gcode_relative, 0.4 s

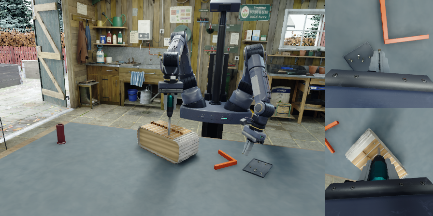R 579 -224 273, 2 2 -100, 36 -93 -1, 31. L 549 149 72, 12 -25 -96, -90 -44 1, 2. Base. Camera 1608 -47 567, -94 -20 -28, -21 98 3

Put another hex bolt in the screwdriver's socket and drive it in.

T1 G91 G1 X0.1 Y0.3 Z-5.5 A-0.3 B0.2 C0.0 S0.0
T2 G91 G1 X-3.0 Y-74.9 Z24.2 A-24.9 B-11.3 C-2.8 S0.0
